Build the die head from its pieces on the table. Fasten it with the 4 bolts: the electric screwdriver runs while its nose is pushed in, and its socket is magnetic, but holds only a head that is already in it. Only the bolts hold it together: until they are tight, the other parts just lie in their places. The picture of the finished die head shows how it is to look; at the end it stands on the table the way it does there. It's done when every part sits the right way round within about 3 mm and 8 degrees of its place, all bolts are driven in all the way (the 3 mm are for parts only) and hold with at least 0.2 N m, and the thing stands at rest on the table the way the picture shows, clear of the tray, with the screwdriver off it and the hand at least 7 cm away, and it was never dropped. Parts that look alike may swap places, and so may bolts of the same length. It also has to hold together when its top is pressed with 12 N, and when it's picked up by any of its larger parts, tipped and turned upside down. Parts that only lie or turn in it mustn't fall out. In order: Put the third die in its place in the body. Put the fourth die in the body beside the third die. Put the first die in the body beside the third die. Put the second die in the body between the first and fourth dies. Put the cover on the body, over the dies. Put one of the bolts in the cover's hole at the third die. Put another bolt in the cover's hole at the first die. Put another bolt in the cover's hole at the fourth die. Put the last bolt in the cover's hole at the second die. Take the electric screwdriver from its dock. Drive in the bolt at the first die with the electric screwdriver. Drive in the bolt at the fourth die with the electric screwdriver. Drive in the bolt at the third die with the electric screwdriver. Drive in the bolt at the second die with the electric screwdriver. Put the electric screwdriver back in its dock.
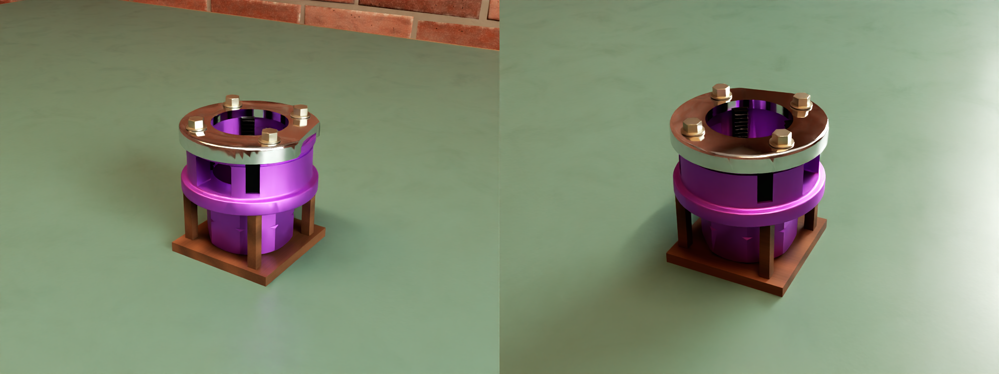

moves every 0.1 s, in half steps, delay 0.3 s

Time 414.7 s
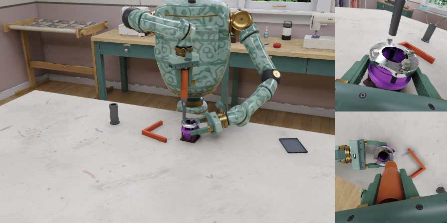C523 R519617580501600502408501460034e466557630 L523665583403521490490501599080e621629640

R501502503
R501502503
R499502502
R500502500
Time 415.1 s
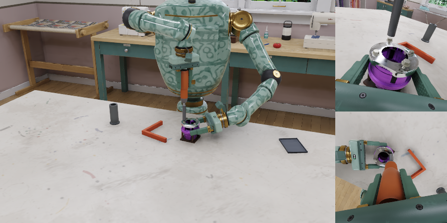C523 R519618580501600502408501460034e466557630 L523665583403521490490501599080e621629640

R500502500
R500502500
R499502502
R499504502
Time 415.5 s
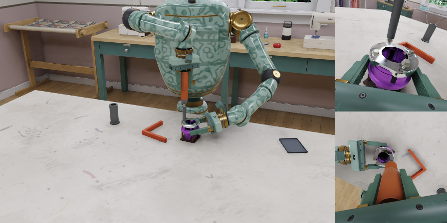C523 R519619580501600502408501460034e466558630 L523665583403521490490501599080e621629640

R499506502
hold
hold
hold
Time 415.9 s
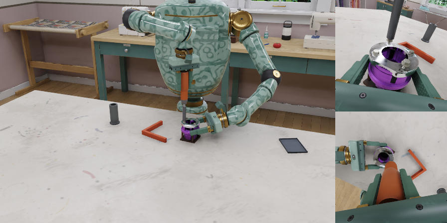C523 R519619580501600502408501460034e465558630 L523665583403521490490501599080e621629640

R500506500
hold
hold
hold
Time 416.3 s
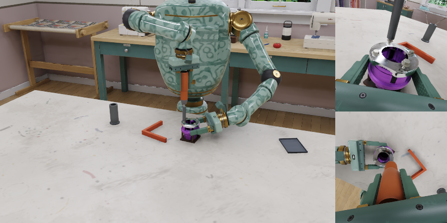C523 R519619580501600502408501460034e466558630 L523665583403521490490501599080e621629640

hold
R500504500
hold
hold
R502504501
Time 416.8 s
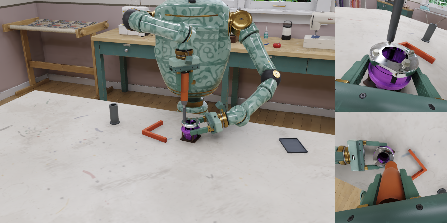C523 R519620580501600502408501460034e466559630 L523665583403521490490501599080e621629640

hold
hold
R500504500
hold
hold
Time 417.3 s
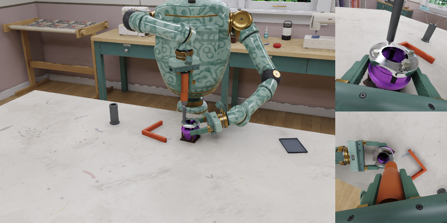C523 R519620580500600502408501460034e466559630 L523665583403521490490501599080e621629640

R499506502
hold
R500504500
hold
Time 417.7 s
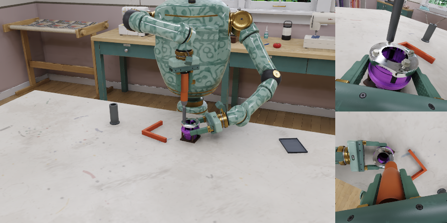C523 R519621580500600502408501460034e466559630 L523665583403521490490501599080e621629640

hold
hold
R500506500
hold
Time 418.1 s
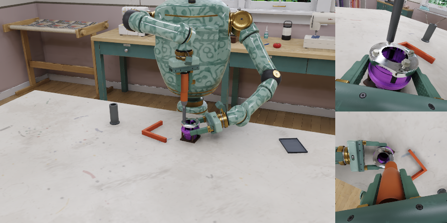C523 R519621580500600502408501460034e466559630 L523665583403521490490501599080e621629640

hold
hold
hold
hold
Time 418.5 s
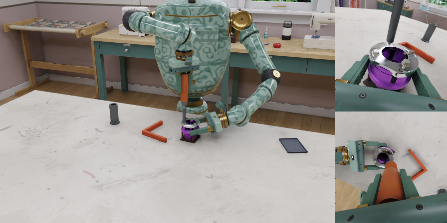C523 R519621580501600502408501460034e466559630 L523665583403521490490501599080e621629640

hold
R500504500
R500506500
hold
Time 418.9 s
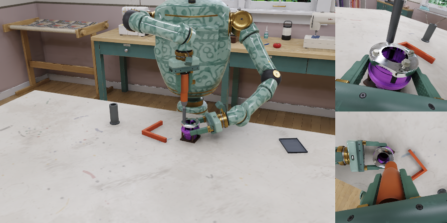C523 R519621580501600502408501460034e466559630 L523665583403521490490501599080e621629640

hold
hold
hold
hold
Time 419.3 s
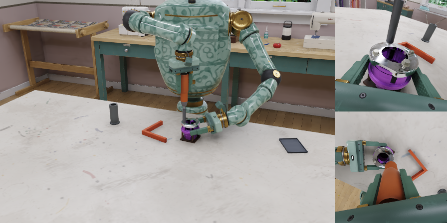C523 R519621580501600502408501460034e466559630 L523665583403521490490501599080e621629640

hold
hold
hold
hold
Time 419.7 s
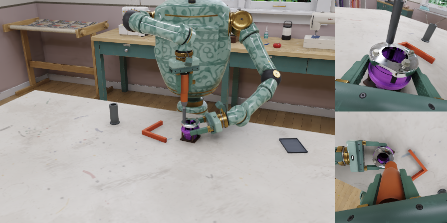C523 R519621580501600502408501460034e466559630 L523665583403521490490501599080e621629640

Re507482503
R500504500
hold
R502506501
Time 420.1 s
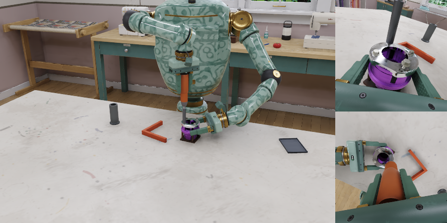C523 R519622580501600502408501460034e466558630 L523665583403521490490501599080e621629640

hold
hold
hold
R500506500
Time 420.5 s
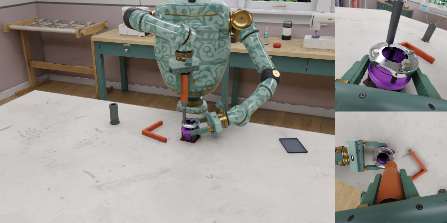C523 R519622580500600502408501460034e467557630 L523665583403521490490501599080e620629640

hold
hold
hold
hold
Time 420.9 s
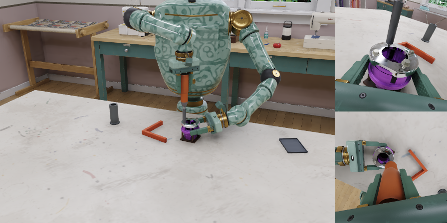C523 R519622580500600502408501460034e467557630 L523665583403521490490501599080e620629640

hold
hold
R500506500
hold
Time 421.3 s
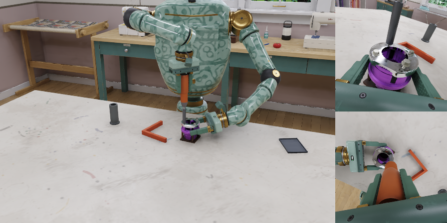C523 R519622580501600502408501460034e467557630 L523665583403521490490501599080e620629640

hold
hold
hold
R500506500
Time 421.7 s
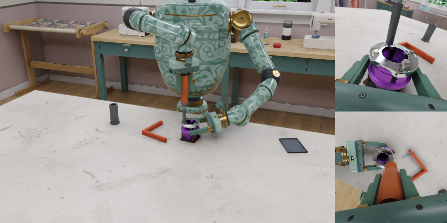C523 R519622580501600502408501460034e467557630 L523665583403521490490501599080e620629640

hold
hold
hold
hold
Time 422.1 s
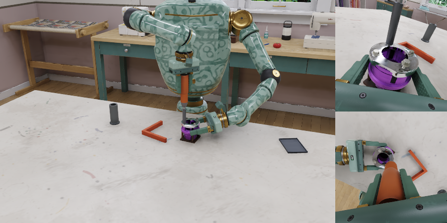C523 R519622580501600502408501460034e467557630 L523665583403521490490501600080e620629640

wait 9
R501490503
R503474503
R516470513
R532474526
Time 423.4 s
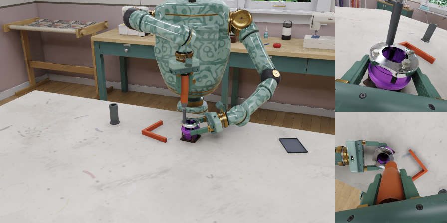C523 R519622580501600502408501460034e467557630 L523665583403521490490501599080e620629640

R547488539
R552496541
R544498535
R529496525
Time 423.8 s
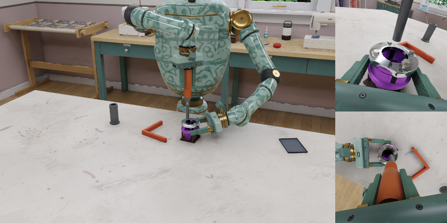C523 R525617585501600502408501460034e468554631 L523665583403521490490501599080e621629640

R512496513
R504498506
hold
hold
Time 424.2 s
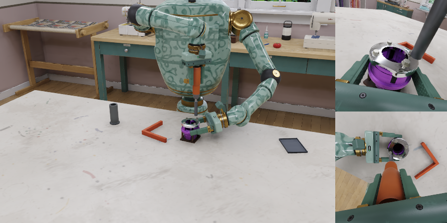C523 R532617590501600502408501460034e471553631 L523665583403521490490501599080e621629640

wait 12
R501496498
R500496494
R502496490
R503498488
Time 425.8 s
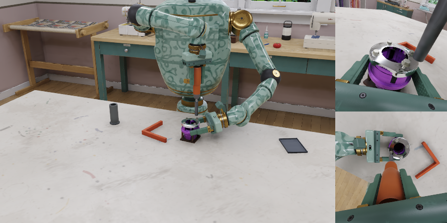C523 R532617590501600502408501460034e471553631 L523665583403521490490501599080e621629640

R501498492
R500498496
R500498500
R499500502
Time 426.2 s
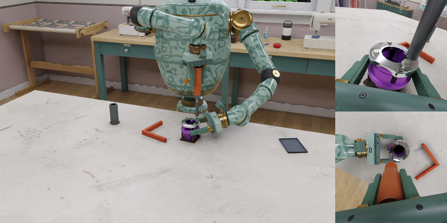C523 R532617588501600502408501460034e473554631 L523665583403521490490501599080e621629640

R499502502
R499502502
R500502500
R500502500
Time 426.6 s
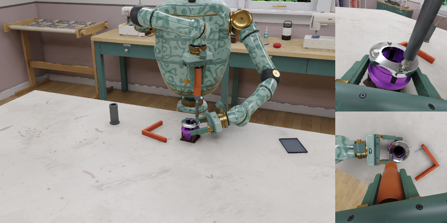C523 R532618588501600502408501460034e473554630 L523665583403521490490501599080e621629640

R501502503
R499502502
R499502502
R499504502
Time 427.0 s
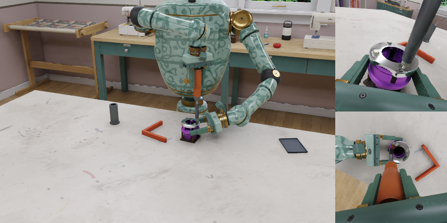C523 R532619587501600502408501460034e474555630 L523665583403521490490501599080e621629641

R499506502
hold
hold
hold
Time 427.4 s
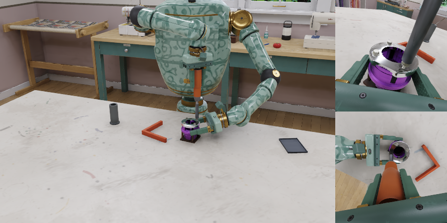C523 R532619587501600501408501460034e473555630 L523665583403521490490501599080e620629640

R499506502
hold
hold
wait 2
R499504502
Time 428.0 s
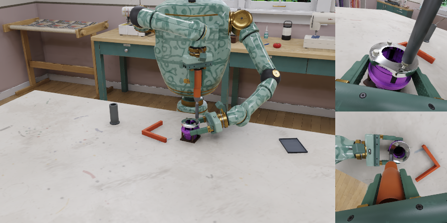C523 R532620587501600502408501460034e473556630 L523665583403521490490501599080e621629640

hold
hold
R499504502
hold
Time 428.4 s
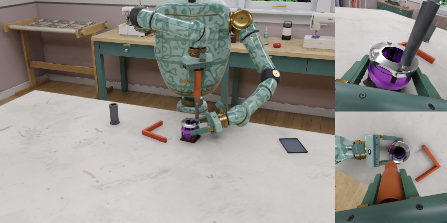C523 R532620587501600501408501460034e473556630 L523665583403521490490501599080e620629640

hold
R499504502
R499506502
hold
R499504502
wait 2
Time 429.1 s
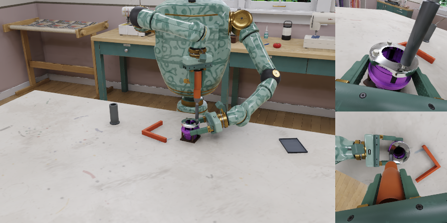C523 R532621587501600501408501460034e473556630 L523665583403521490490501599080e620629640

hold
R499506502
hold
hold
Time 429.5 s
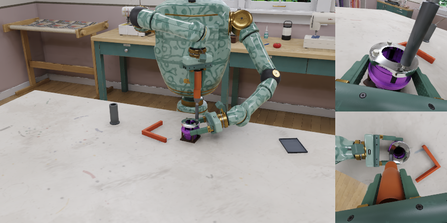C523 R532621587501600501408501460034e473556630 L523665583403521490490501599080e620629640

hold
hold
hold
hold
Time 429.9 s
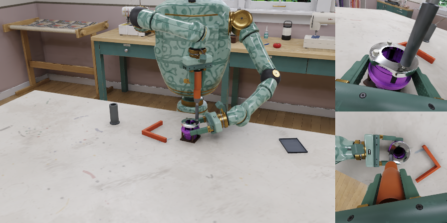C523 R532621587501600501408501460034e473556630 L523665583403521490490501599080e620629640

R499504502
R499506502
hold
hold
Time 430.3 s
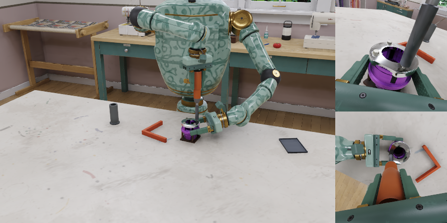C523 R532621587501600501408501460034e473556630 L523665583403521490490501599080e620629640

hold
hold
hold
R499504502
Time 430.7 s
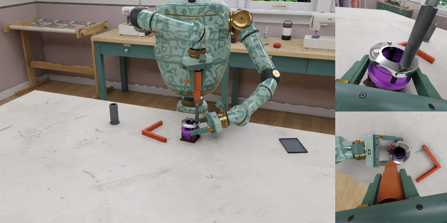C523 R532621587501600501408501460034e473556630 L523665583403521490490501599080e620629640

hold
R499504502
hold
hold
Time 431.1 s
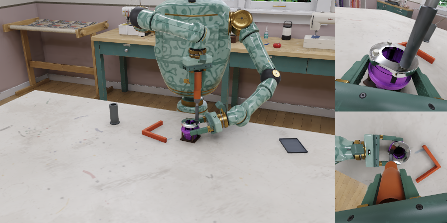C523 R532621587501600501408501460034e473556630 L523665583403521490490501599080e620629640

hold
hold
hold
R499504502
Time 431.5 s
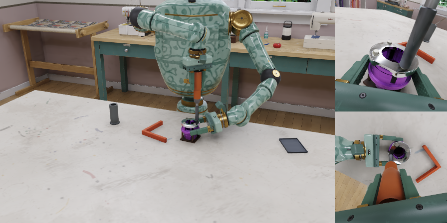C523 R532621587501600501408501460034e473556630 L523665583403521490490501599080e620629640

hold
hold
R499506502
hold
R499504502
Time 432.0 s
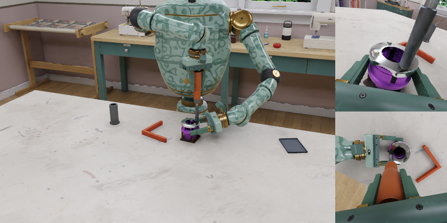C523 R532622587501600501408501460034e473556630 L523665583403521490490501599080e620629640

hold
hold
R499504502
hold
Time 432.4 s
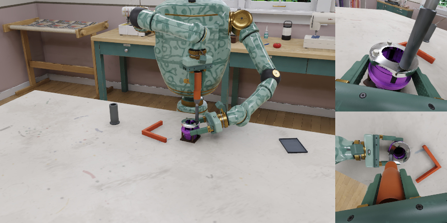C523 R532622587501600501408501460034e473557630 L523665583403521490490501599080e620629640

R499506502
hold
hold
hold
